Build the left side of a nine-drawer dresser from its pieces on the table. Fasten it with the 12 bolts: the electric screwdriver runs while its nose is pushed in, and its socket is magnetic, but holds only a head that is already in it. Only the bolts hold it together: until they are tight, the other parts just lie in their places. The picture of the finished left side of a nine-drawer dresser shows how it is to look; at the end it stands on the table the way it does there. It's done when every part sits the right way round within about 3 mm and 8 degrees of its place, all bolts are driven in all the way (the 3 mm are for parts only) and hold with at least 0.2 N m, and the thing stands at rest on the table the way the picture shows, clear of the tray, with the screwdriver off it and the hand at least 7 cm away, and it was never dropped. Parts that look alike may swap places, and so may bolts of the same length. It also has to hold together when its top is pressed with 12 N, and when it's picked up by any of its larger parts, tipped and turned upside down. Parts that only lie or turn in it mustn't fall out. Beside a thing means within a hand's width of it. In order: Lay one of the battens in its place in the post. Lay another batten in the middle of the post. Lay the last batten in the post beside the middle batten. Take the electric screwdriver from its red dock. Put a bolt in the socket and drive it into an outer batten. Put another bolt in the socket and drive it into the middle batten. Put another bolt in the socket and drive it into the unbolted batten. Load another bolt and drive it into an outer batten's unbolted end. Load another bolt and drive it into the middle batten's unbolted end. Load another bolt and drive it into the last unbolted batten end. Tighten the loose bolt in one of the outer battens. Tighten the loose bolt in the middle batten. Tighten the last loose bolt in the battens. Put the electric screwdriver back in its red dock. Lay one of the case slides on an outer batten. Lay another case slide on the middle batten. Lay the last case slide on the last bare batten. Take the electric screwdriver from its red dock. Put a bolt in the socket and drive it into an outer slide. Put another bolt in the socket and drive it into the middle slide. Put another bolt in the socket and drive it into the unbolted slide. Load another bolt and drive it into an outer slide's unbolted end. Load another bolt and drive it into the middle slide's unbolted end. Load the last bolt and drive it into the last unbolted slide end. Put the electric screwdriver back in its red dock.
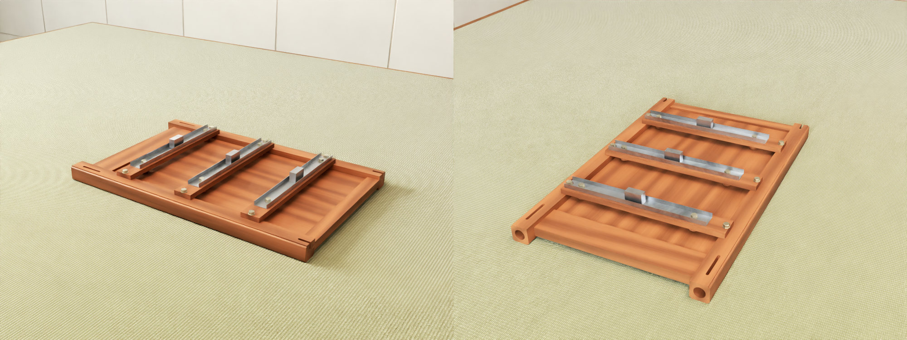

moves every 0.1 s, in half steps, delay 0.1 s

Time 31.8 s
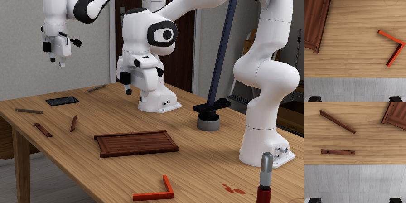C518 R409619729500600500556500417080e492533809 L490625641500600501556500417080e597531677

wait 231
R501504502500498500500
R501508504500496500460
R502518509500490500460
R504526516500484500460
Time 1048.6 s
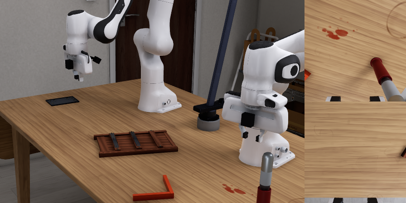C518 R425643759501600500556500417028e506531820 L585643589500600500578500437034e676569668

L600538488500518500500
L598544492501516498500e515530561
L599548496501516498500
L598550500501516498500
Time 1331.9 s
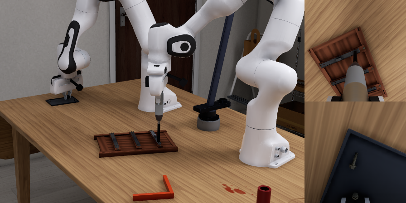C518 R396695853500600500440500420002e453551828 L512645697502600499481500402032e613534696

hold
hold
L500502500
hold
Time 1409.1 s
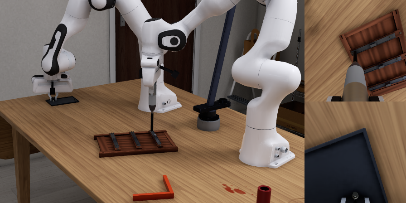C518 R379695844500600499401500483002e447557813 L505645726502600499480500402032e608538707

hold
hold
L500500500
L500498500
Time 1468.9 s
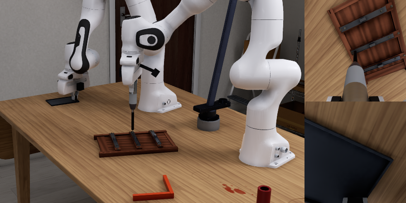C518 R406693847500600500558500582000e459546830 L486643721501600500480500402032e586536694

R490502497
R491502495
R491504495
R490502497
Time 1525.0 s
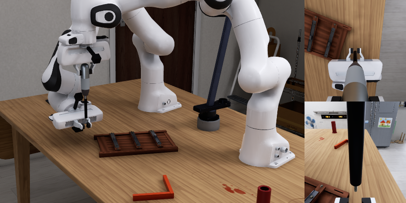C518 R442669685555517418417500444015e456563781 L442617684500600500417500444032e561548695

hold
hold
hold
hold
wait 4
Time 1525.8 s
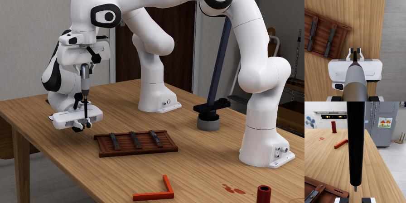C518 R442669685555517418417500444015e456563781 L442617684500600500417500444032e561548695

hold
hold
hold
hold
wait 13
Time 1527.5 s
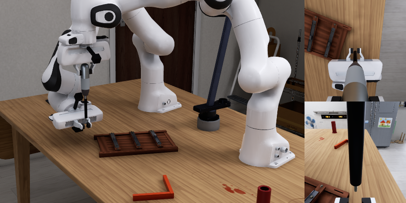C518 R442669685555517418417500444015e456563781 L442617684500600500417500444032e561548695

hold
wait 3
R499500502 L503500503498496499500
R496498505 L508502509498494499500
R491498516502500501500 L513506519500490500500
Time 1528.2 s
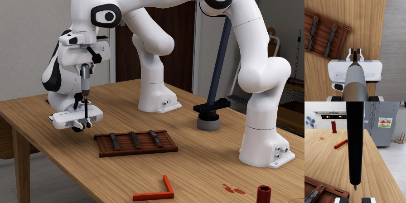C518 R442669685555517418417500444015e456563782 L443618685501600499418500442032e561548696

R489500528503500503485 L517510526500482500500
R491504545507498506500 L521516534500476500500
R495510559510496507500 L526518539500474500500
R501516573516496511500 L531520545500472500500
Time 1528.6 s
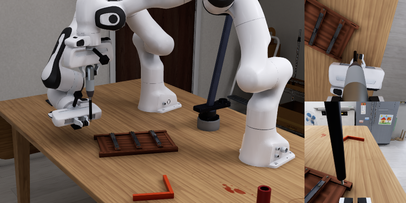C518 R440670694556523420418500443000e457559785 L448621692501600499429500430032e565546698

R509520582521494515500 L532520547500470500500e524488505
R517526584524492518500 L532518547500470500500
R522534580524492518500 L531516545500468500500
R523536563522494517500 L531516549500468500500
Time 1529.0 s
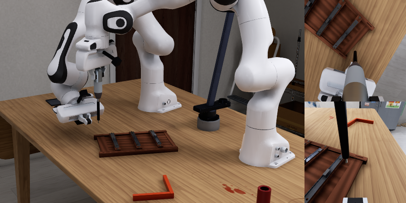C518 R443676712555541427420499440000e462552789 L454626702501600500448500415032e570544700

R520538546519494514500 L533516550500470500500
R517538526512496508500 L532516547500472500500
R516536511509496505500 L531522543501472498500e515494505
R513528498 L527528535501476498500
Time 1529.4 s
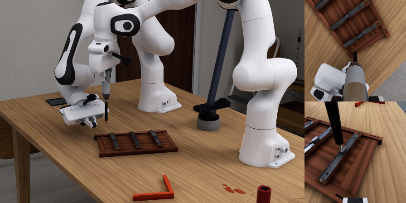C518 R447683719554552433422500437000e463552788 L461630712501600500469500405032e575542702

R511520491 L521530529500480500500
R507514492 L515530521500486500500
L509524511500492500500
R501502498 L505518506
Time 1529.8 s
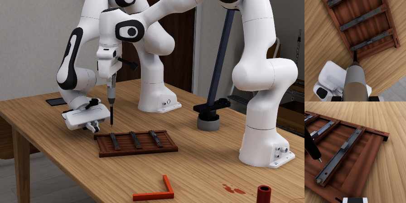C518 R449687717554552434423500437000e462554786 L465636717501600500480500402032e575543704

L501512502
L500504500500498500500
hold
hold
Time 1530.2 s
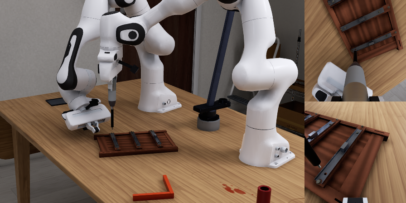C518 R449687717554553434423500437000e462554786 L465638717501600500481500402032e575544705

hold
hold
hold
hold
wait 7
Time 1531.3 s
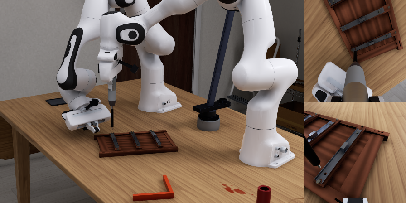C518 R448687717554553434423500437000e462554786 L465638717501600500481500402032e575544705

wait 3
L500500500
L500502500
L500504500
L498508499
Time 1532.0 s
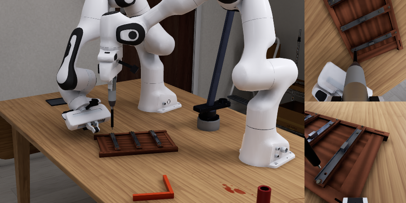C518 R448687717554553434423500437000e462554786 L465639717501600500481500402032e575544705

L498512499
L500512500
L500510500
L500508500
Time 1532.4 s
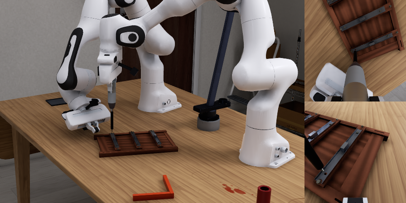C518 R449687717554553434423500437000e462554786 L464641717501600500481500402032e574545707

L500506500
hold
L500502500
hold
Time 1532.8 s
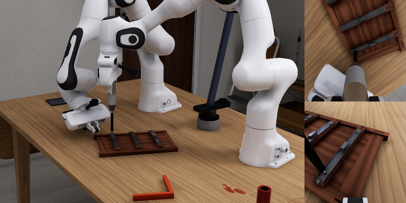C518 R448687717554553434423500437000e462554786 L464642717501600500481500402032e574545707

hold
hold
hold
hold
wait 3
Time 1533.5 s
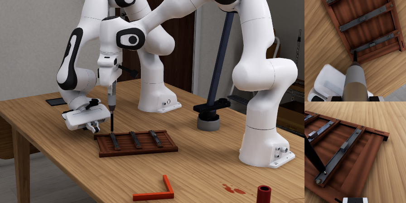C518 R448687717554553434423500437000e462554786 L464643717501600500481500402032e574545707

hold
hold
hold
hold
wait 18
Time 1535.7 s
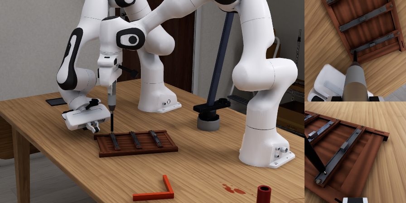C518 R448687717554553434423500437000e462554786 L464643717501600500481500402032e574545707

hold
hold
hold
hold
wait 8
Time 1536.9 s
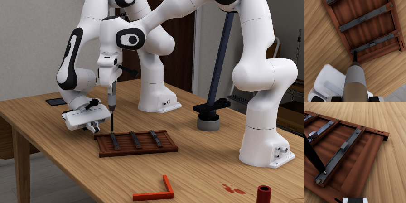C518 R448687717554553434423500437000e462554786 L464643717501600500481500402032e574545707

hold
hold
hold
hold
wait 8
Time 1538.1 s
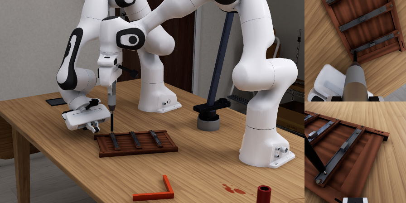C518 R448687717554553434423500437000e462554786 L464643717501600500481500402032e574545707

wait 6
L499500502
L499502502
L500502500
L501502498
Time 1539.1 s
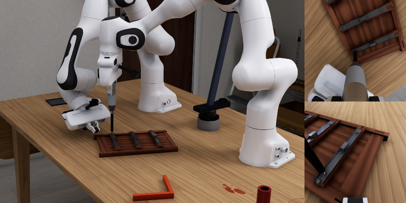C518 R449687717554553434423500437000e462554786 L464643717501600500481500402032e573546707

L500502500
hold
hold
hold
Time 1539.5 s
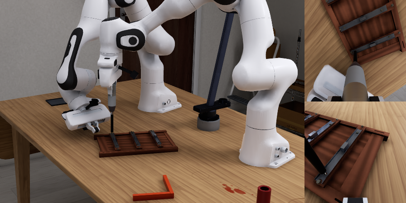C518 R448687717554553434423500437000e462554786 L464644717501600500481500402032e573546708

hold
hold
hold
hold
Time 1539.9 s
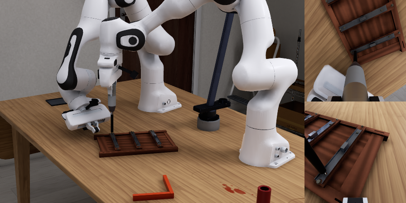C518 R448687717554553434423500437000e462554786 L464644717501600500481500402032e573546708

hold
hold
hold
hold
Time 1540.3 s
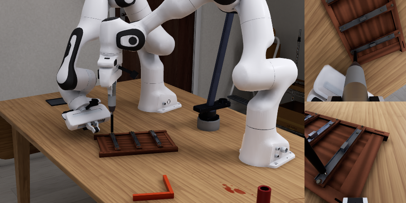C518 R448687717554553434423500437000e462554786 L464644717501600500481500402032e573546708

hold
hold
hold
L500500500
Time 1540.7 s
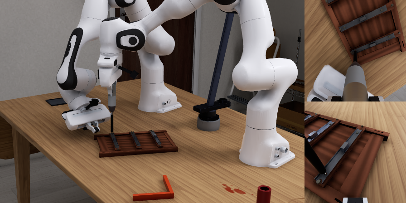C518 R448687717554553434423500437000e462554786 L464644717501600500481500402032e573546708

L500502500
L501504498
hold
L501502498
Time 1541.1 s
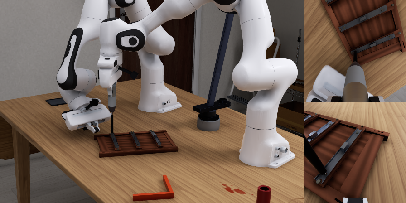C518 R449687717554553434423500437000e462554786 L465645717501600500481500402032e573546708

L500502500
L500502500
hold
hold
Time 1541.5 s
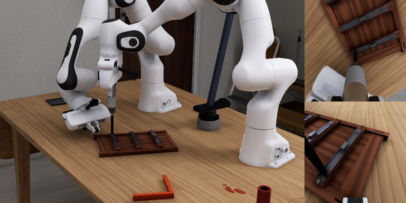C518 R449687717554553434423500437000e462554786 L465645717501600500481500402032e573546708

hold
hold
hold
hold
